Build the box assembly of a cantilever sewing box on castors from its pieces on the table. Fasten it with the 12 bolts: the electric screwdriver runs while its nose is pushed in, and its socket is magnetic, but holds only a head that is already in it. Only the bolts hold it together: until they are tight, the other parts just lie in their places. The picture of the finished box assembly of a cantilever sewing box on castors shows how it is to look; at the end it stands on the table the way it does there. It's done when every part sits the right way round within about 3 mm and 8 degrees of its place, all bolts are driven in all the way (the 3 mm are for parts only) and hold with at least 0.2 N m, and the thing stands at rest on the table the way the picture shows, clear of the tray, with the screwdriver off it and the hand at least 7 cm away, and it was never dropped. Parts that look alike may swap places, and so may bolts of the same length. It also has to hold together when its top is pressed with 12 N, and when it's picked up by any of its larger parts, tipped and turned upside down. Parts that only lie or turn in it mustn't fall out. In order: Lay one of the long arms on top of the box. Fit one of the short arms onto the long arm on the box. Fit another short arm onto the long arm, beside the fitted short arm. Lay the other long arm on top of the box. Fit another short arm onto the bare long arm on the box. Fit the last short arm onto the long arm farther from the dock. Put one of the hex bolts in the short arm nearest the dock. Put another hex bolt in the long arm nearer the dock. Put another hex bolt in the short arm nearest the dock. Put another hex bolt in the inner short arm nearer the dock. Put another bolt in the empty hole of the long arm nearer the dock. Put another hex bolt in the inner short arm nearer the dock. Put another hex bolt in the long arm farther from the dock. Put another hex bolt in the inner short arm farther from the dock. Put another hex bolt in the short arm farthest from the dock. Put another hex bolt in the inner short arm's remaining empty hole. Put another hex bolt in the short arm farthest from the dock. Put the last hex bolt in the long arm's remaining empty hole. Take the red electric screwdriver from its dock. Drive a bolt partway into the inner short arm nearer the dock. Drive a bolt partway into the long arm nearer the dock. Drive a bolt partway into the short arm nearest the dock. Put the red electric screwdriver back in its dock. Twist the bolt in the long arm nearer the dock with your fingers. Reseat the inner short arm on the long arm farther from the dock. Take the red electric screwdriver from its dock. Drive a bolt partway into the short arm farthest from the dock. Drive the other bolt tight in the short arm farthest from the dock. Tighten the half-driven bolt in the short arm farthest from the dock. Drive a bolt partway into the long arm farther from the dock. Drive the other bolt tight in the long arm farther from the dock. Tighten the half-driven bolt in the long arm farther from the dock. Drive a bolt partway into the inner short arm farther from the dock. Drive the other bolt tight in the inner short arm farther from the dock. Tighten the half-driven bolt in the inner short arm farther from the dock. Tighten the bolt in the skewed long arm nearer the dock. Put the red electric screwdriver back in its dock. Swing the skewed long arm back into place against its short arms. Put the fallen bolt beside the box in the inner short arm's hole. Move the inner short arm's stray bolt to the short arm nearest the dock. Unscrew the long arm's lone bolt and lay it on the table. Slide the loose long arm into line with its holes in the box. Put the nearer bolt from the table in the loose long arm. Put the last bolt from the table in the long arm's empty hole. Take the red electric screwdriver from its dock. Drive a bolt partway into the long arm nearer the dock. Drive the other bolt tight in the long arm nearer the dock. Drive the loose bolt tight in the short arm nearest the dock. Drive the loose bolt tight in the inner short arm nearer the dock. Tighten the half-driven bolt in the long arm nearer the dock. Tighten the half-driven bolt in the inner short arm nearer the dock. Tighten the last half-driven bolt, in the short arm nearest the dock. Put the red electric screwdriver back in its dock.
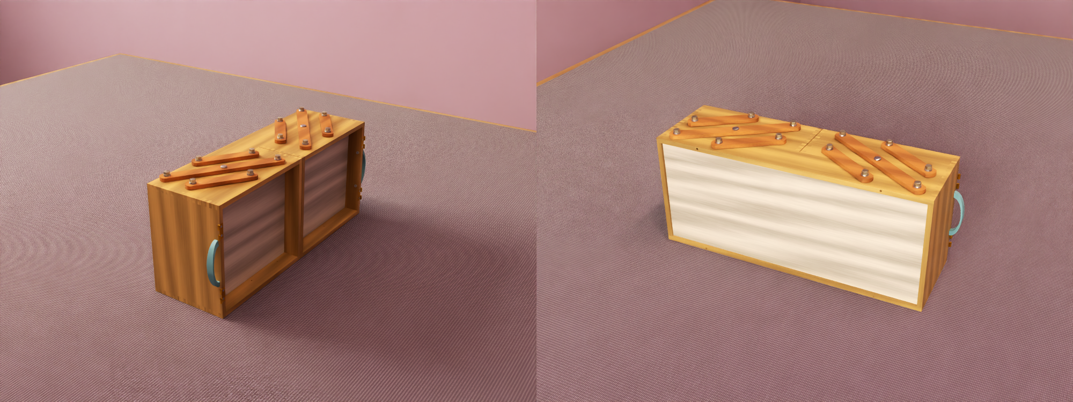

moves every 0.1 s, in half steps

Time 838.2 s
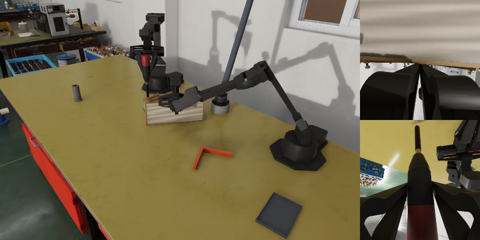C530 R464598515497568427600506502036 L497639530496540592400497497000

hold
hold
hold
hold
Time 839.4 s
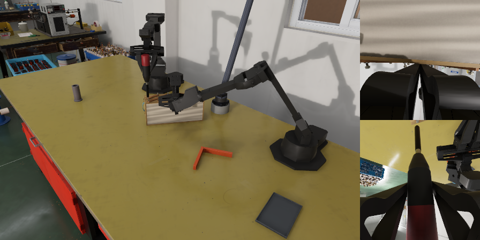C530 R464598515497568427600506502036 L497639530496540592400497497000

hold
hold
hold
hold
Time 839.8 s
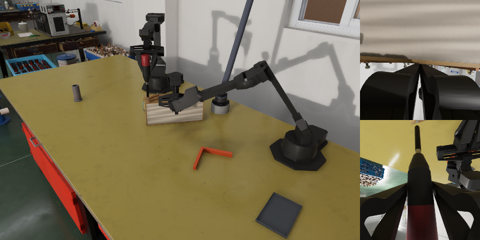C530 R464598515497568427600506502036 L497639530496540592400497497000

hold
hold
hold
hold
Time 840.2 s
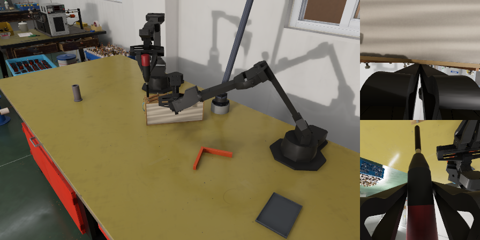C530 R464598515497568427600506502036 L497639530496540592400497497000

hold
hold
hold
hold
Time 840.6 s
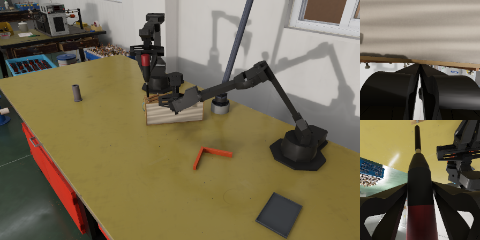C530 R464598515497568427600506502036 L497639530496540592400497497000

hold
hold
hold
hold
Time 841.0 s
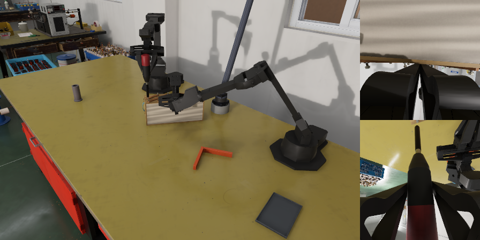C530 R464598515497568427600506502036 L497639530496540592400497497000

hold
hold
hold
R504464495
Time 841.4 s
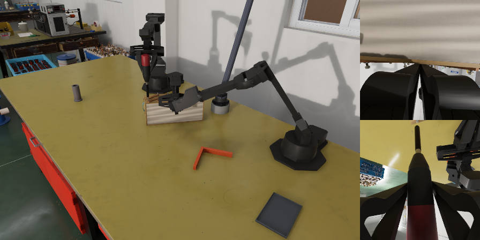C530 R464598515497568427600506502036 L497639530496540592400497497000

R505464502
R507462510489498500500
R508464512
R508466512
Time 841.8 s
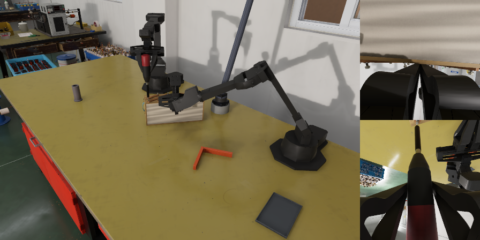C530 R464598516497569427600505502036 L497639530496540592400497497000

R506464507487498501500
R506466505
R505466504
R505466504
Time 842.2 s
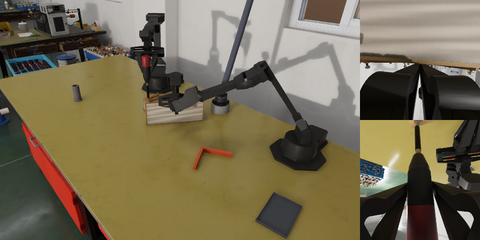C530 R464599516497568427600506502036 L497639530496540592400497497000

R505468504
R505468504
R505468502
R505466502
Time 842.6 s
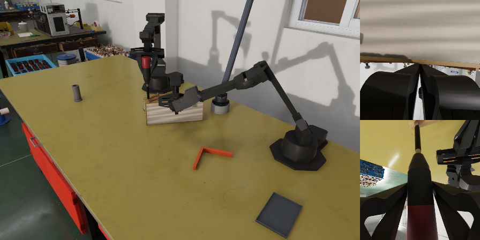C530 R464601516498568427600505502036 L497639530496540592400497497000

R506466501
R506466501
R506466501
R507466503
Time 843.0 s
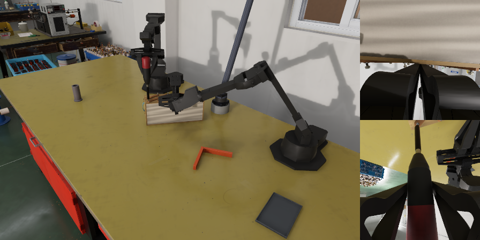C530 R464601516497568427600506502036 L497639530496540592400497497000

hold
hold
hold
hold
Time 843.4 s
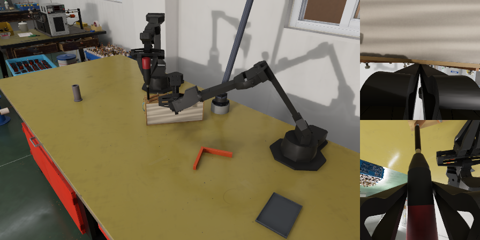C530 R464602516497568427600506502036 L497639530496540592400497497000

hold
hold
hold
hold
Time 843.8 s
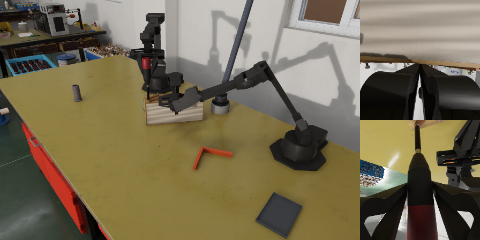C530 R464602516497568427600506502036 L497639530496540592400497497000

R506462501
R506468496
R508472492491498500500
R509470491
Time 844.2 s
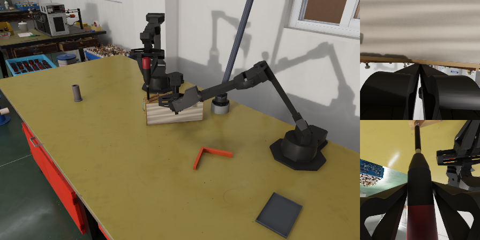C530 R465602516497568426600506502036 L497639530496540592400497497000

R510470491
hold
hold
R509466491
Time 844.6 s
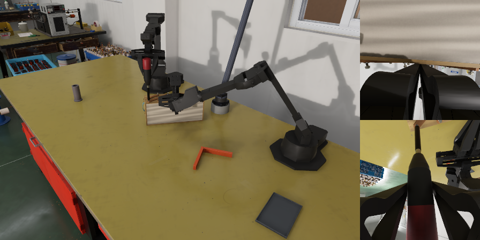C530 R465602516497568427600506503036 L497639530496540592400497497000

R506468492
R501472494492500499500
R498474495
R502476495
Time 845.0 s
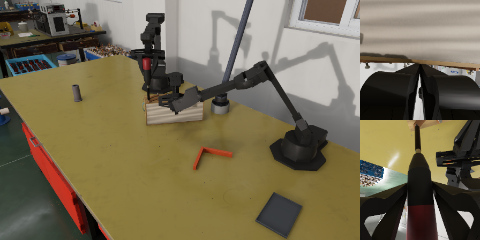C530 R465602516498568427600506503036 L497639530496540592400497497000

R505476494
R507476494494498499500
R505476494494500499500
R499476493
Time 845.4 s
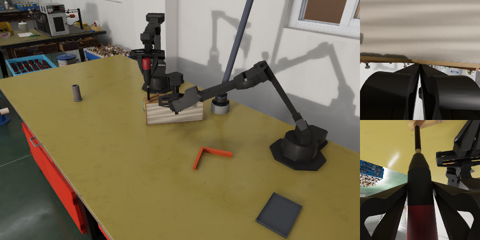C530 R465602516498568427600506503036 L497639530496540592400497497000

R494476493494502499500
hold
hold
hold
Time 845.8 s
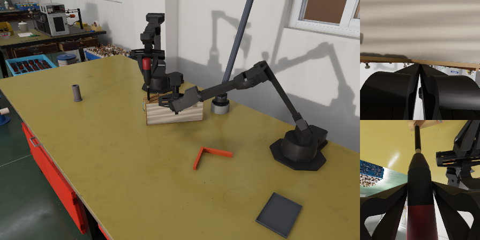C530 R465602516498568427600506503036 L497639530496540592400497497000

hold
R501476494494500499500
R504476495
hold
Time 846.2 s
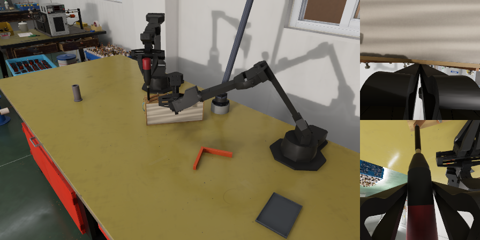C530 R465602516498568427600506502036 L497639530496540592400497497000

hold
hold
hold
hold
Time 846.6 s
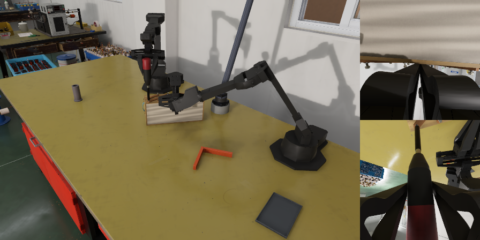C530 R465602516497568427600506502036 L497639530496540592400497497000

hold
hold
hold
hold
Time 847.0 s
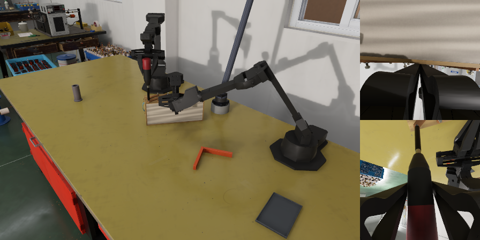C530 R465602516497568427600506502036 L497639530496540592400497497000

hold
hold
hold
hold
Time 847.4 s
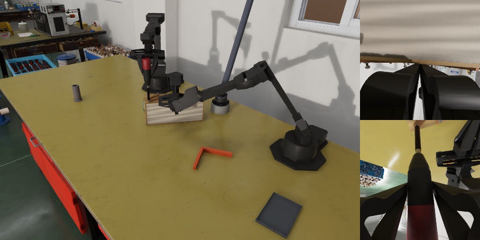C530 R465602516497568427600506502036 L497639530496540592400497497000

hold
hold
hold
hold
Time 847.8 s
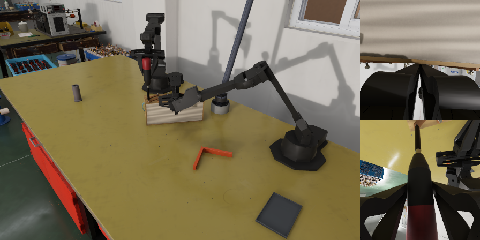C530 R465602516497568427600506502036 L497639530496540592400497497000

hold
hold
hold
hold
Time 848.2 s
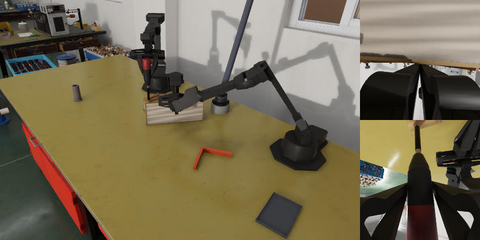C530 R465602516497568427600506502036 L497639530496540592400497497000

hold
hold
hold
hold
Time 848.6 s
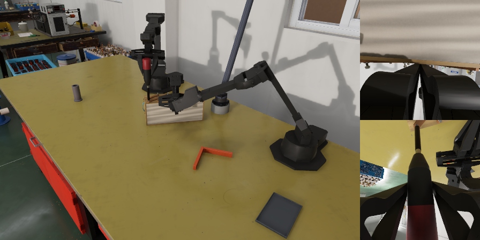C530 R465602516497568427600506502036 L497639530496540592400497497000

hold
hold
hold
hold
